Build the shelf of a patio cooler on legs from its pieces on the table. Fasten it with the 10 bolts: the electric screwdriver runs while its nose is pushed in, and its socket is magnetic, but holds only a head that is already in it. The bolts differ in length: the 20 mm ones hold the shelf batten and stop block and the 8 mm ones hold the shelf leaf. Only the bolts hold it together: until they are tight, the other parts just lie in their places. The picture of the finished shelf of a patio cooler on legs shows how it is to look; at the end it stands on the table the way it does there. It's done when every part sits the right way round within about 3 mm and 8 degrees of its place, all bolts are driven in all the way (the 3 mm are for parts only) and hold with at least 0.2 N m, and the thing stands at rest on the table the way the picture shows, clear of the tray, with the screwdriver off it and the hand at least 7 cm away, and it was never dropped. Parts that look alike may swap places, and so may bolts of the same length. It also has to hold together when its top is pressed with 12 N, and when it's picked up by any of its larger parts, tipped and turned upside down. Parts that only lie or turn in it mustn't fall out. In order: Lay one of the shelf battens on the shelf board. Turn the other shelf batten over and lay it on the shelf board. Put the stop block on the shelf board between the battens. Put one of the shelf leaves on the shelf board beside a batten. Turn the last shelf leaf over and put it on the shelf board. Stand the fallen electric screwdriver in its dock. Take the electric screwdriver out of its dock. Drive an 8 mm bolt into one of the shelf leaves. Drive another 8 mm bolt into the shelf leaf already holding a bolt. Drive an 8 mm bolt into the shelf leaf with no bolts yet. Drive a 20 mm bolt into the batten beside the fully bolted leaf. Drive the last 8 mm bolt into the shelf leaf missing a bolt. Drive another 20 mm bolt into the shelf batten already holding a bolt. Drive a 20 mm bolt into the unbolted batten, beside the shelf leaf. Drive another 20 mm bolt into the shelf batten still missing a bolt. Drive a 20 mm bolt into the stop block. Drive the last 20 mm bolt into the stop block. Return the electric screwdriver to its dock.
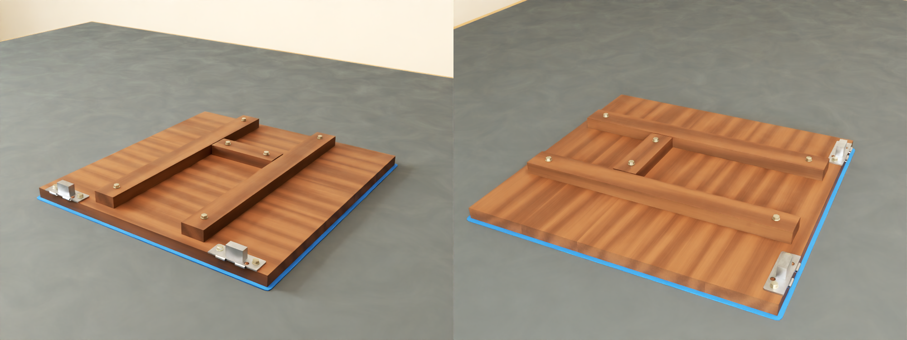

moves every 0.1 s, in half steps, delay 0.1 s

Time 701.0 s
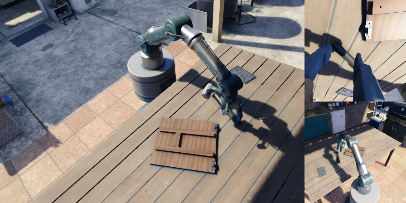C546 R562736439505598521416493554062e511639501

R508496512504466494500
R508498512505466496500
R508498512505466496500
R508500512505466496500
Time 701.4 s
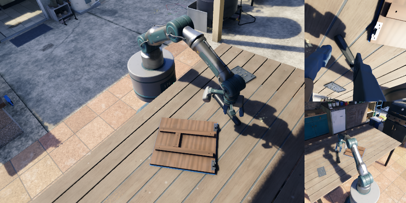C546 R564736441503597525405495530062e513641500

R506498513505464496500
R506498513505464496500
R506498513506466498500
R506498513506466498500
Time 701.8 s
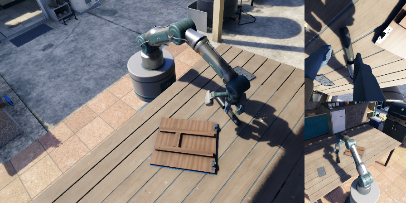C546 R566736443499596529400497505062e516645499

R506498513506466498500
R506498513506468498500
R506498511506470498500
R503498508504476499500
